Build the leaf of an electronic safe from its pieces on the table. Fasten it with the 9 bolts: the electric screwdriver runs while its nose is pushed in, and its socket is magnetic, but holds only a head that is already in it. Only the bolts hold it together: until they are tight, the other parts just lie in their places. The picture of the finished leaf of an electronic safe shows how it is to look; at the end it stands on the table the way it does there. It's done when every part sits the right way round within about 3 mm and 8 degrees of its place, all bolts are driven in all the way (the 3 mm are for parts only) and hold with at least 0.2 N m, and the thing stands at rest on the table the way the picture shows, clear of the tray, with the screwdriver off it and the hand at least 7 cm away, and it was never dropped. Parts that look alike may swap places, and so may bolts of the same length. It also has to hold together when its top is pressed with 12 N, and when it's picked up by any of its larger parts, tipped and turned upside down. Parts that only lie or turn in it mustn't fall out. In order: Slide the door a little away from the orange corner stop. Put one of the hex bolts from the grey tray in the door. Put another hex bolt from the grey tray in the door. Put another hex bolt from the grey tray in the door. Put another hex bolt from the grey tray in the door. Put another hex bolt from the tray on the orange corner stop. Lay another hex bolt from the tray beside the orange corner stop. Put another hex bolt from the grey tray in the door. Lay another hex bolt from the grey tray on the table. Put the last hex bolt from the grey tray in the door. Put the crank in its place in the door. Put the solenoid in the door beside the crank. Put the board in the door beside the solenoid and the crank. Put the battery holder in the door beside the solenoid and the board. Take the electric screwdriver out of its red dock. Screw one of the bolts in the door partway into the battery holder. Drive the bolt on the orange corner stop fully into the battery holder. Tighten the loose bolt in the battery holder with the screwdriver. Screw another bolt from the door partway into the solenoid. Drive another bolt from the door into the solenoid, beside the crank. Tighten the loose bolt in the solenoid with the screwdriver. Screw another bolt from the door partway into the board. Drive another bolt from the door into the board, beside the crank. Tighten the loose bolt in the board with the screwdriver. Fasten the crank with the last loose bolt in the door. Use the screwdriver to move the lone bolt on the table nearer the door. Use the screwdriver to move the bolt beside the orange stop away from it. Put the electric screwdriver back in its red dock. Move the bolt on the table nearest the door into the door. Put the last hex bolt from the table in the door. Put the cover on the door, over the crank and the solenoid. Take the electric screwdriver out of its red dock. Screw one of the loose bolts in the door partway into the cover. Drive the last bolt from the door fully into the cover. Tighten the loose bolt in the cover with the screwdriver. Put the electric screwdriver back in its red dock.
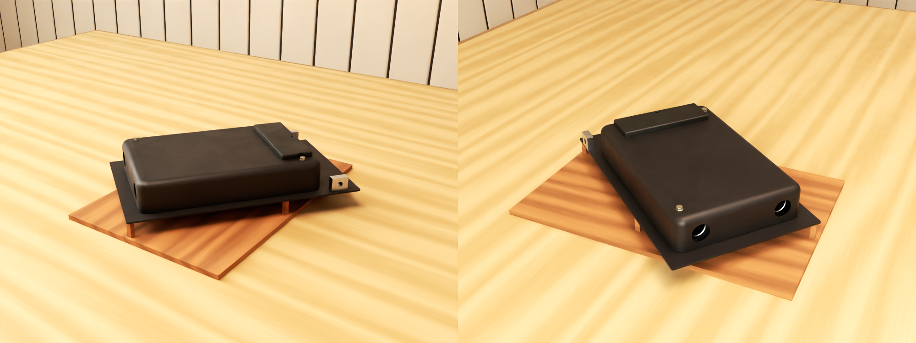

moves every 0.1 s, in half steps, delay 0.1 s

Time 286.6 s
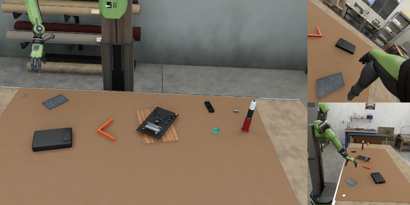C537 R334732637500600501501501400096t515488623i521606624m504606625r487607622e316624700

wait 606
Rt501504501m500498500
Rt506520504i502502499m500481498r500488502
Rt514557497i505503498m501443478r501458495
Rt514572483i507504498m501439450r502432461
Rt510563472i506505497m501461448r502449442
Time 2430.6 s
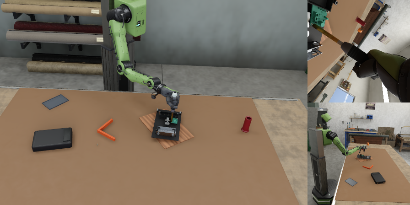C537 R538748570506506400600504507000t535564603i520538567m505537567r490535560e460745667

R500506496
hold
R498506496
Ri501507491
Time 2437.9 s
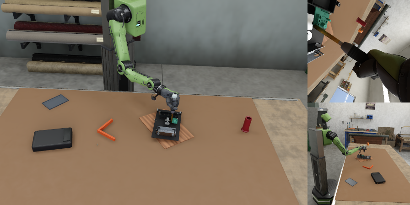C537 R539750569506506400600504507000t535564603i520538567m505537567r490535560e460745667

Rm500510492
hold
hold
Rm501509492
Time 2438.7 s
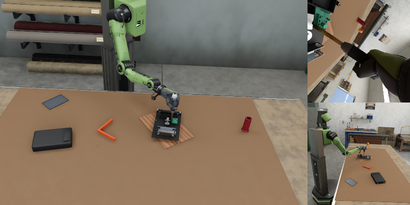C537 R539750569506506400600504507000t535564603i520538567m506537567r490535560e460745667

hold
hold
hold
hold
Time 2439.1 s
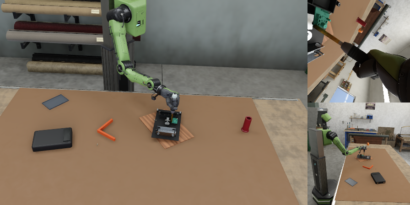C537 R539750569506506400600504507000t535564603i520538567m506537567r490535560e460745667

hold
Ri501507491
Rm500510492
R498504496
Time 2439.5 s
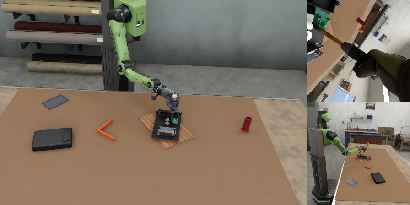C537 R539750569506506400600504507000t535564603i520538567m506537567r490535560e460745667

R500500496
R500498498
R500496500
R500496502
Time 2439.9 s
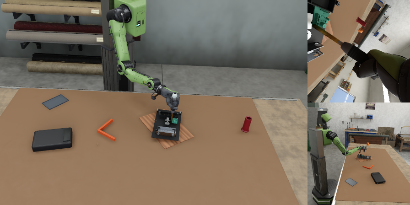C537 R539749569506506400600504507000t535564603i520538567m506537567r490535560e460745667

R500496500
R500492500
R498490500
Rm499510492
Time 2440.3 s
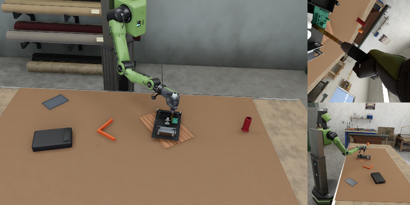C537 R539749570507506400600505507000t535564603i520538567m506537567r491535560e460746667

R500490502
hold
hold
R502500502502500500500
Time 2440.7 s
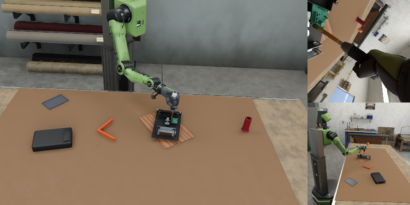C537 R539748570507506400600504507000t535564603i520538567m505537567r491535560e460746667

hold
R500498502
hold
R500498502m500510492
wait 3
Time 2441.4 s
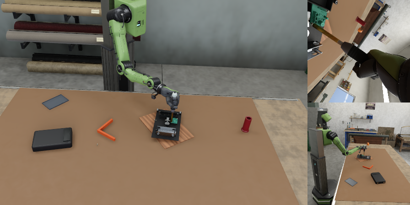C537 R539748570506506400600504507000t535564603i520538567m505537567r491535560e460746667

hold
hold
Ri501507490
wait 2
R500496502m501510492
R500488504
R500484504500500500500
R500482502r499510493
R500486502
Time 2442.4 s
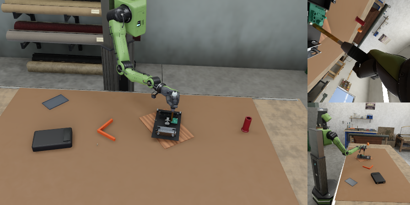C537 R538746570506506400600504507000t535564603i520538567m506537567r491535560e460746667

Rm499510492
hold
hold
hold
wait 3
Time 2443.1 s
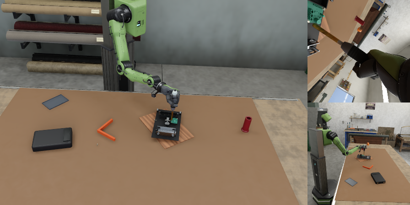C537 R538744570506505400600504507000t535564603i520538567m505537567r490535560e460745667

hold
hold
hold
hold
hold
hold
hold
hold
hold
hold
hold
Rm500510492
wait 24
Ri500507491
hold
hold
hold
hold
hold
R500490502
R500478502e500480500
R500464500r498509493e500462500
R500452502e502450500
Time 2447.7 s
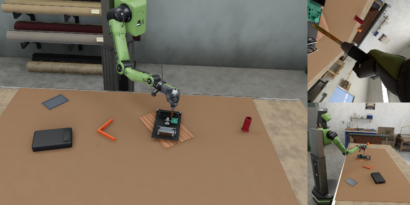C537 R538742570506505400600504506000t535564603i520538567m505537567r490535560e460744667

R500446502e500444502
R502436502i501507490m501509492e500436502
R502430502r500509493e500426502
R500426502e500418502
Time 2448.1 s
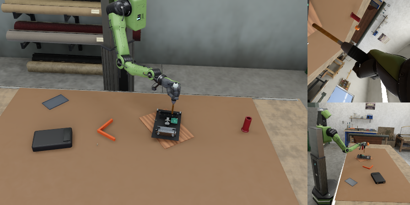C537 R539728570506505400600504506000t535564603i520538567m506537567r490535560e460731666

R500428502e498410504
R500432502e498406506
R500440502e498406508
R498450502m499509492e496410510
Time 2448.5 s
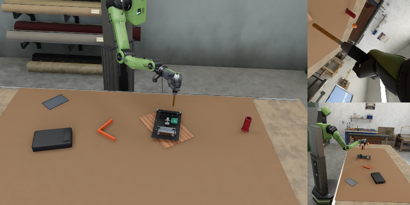C537 R539714570506505400600504506000t535564603i520538567m506537567r490535560e460721666

R500462502e496418510
R500476504e498434510
R500490504e498452510
hold
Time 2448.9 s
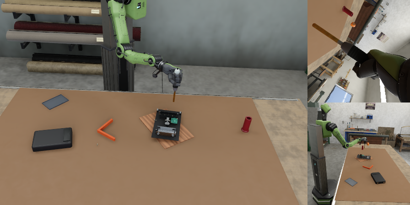C537 R539709570506506400600504506000t535564603i520538567m505537567r490535560e460714666

hold
hold
hold
hold
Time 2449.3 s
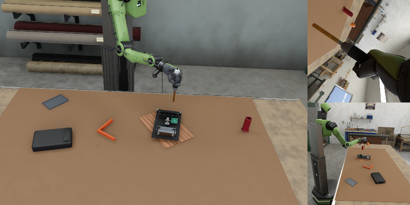C537 R538709570506506400600504506000t535564603i520538567m505537567r490535560e460711667

hold
R506496506 B500500507
R524498512500498500500 B500500520
R554498529500494500500 B500500537
R579498544502492500500 B500500552
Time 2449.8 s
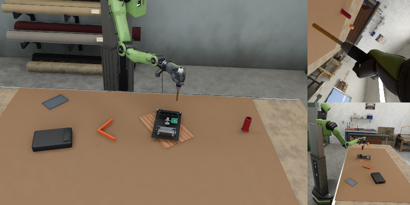C537 R552709577513505401599504513000t535564603i520538567m505537567r490535560e468711669

R587498553502490500500 B500500564
R577498554500490500500 B500500572
R554496546500492500500i501507491 B500500574
R529496530 B500500571
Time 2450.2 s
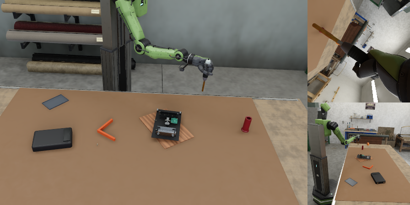C537 R599709611538505408592504538000t535564603i520538567m505537567r490535560e494709679

R504498509 B500500564
R485500489502502501500 B500500553
R466500464502504501500m501510492 B500500539
R452498444503508499500 B500500523
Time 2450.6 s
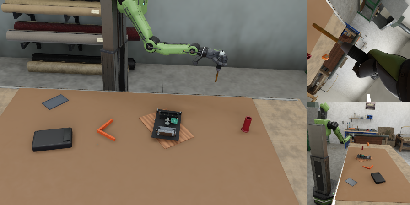C537 R618709632551505414586504551000t535564603i520538567m505537567r490535560e503709685

R442496429501508498500
R441498427500508500500
R451498443502506501500
R471498467502504501500m499510492
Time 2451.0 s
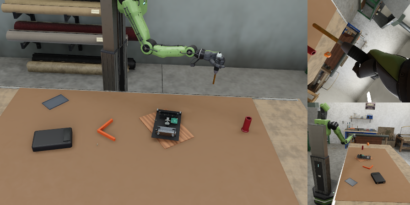C537 R609709622548505412588504548000t535564603i520538567m506537567r490535560e498710679

R487496485
hold
hold
hold
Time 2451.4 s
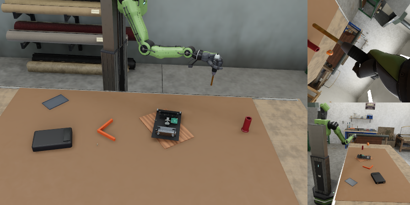C537 R607709619546505412588504547000t535564603i520538567m505537567r490535560e495711675

hold
R501498503
R499498502
hold
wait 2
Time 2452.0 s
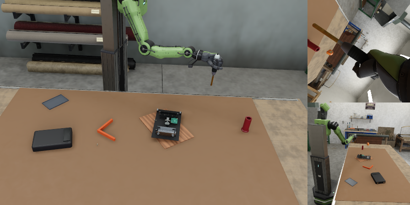C537 R606709619546505411588504546000t535564603i520538567m505537567r490535560e495711675

hold
hold
hold
hold
hold
hold
hold
hold
hold
Rm500510492
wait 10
R491506491500500500500i500507490
R475516478501502498500
R458532461
R445540451502504501500
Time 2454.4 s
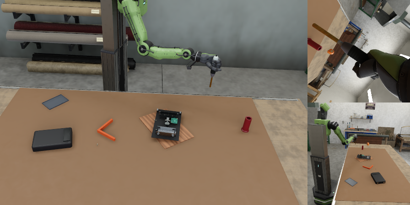C537 R602712614545505411589503546000t535564603i520538567m505537567r490535560e491711672

R436544443502504501500
R432540441
R428536441500502500500
R424532444
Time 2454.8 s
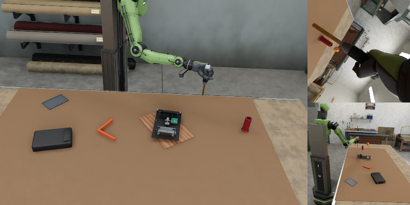C537 R590720603543505410590503544000t535564603i520538567m505537567r490535560e483711667

R420526444i501507491
R416520442
R414516442501498503500
R415514444501496503500
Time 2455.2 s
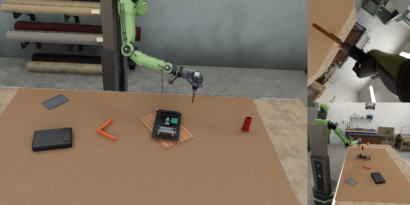C537 R574725591544505410590503544000t535564603i520538567m505537567r490535560e469709659

R416512449501494503500
R418510452503494503500
R439524466501496503500
R468544483
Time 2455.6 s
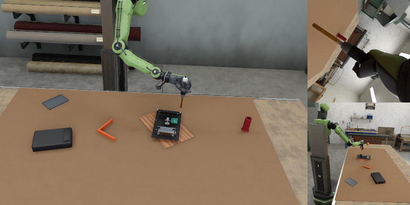C537 R557728581547506412588504548000t535564603i520538567m505537567r490535560e455702651

R493552497501502498500m500510493
R503544503
R503528503500502500500
hold
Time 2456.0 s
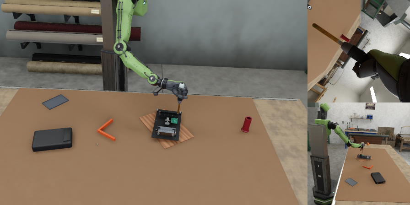C537 R555738580547506412588504547000t535564603i520538567m506537567r490535560e457704653

R497500501r499509492
hold
hold
hold
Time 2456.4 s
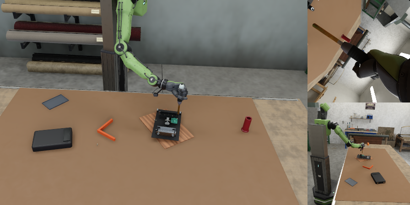C537 R554739580546505412588504547000t535564603i520538567m506537567r490535560e459704653

Rm500510492
hold
hold
Rr499510493
hold
Ri501507491
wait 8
Rr500510493
hold
hold
hold
hold
hold
Rr499510494
hold
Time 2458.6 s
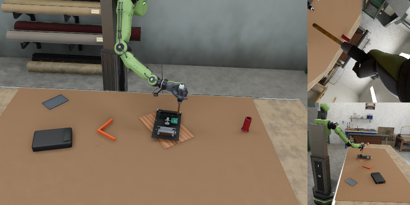C537 R554739580546505412588504547000t535564603i520538567m506537567r491535560e459704653

hold
hold
hold
Rr498509493
hold
hold
hold
hold
hold
Rm499510492
Rr500509493
hold
hold
hold
hold
hold
hold
Rm500510492
hold
hold
hold
hold
hold
Rm500510492
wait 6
Ri500507490
hold
hold
Rr499509493
hold
Rm501510492
hold
hold
Ri501507491
hold
